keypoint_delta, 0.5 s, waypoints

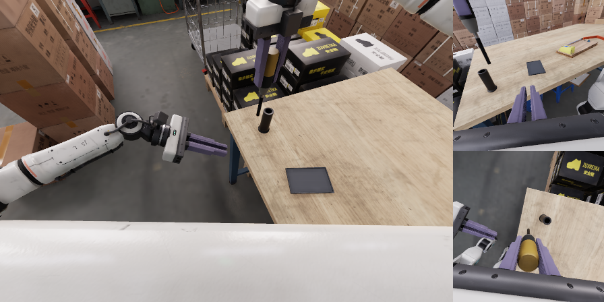R 102 297 401, 0 100 0, 91 0 42, 34. L -13 468 286, 90 43 -1, -1 0 -100, 10. Base. Camera 596, 0 86 52, 100 0 0

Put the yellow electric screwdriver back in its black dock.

R548514577508501507492500495 L500500500499500496499500505 B500500500
